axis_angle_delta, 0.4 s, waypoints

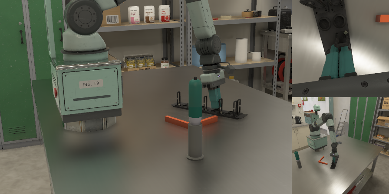R 465 -82 35, 8 -15 -99, -85 -53 1, 6. Camera -203 -1332 449, 29 92 -26, 95 -31 -3

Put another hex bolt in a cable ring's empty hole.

position: 0.2 -0.3 -0.6; gripper: 0.0
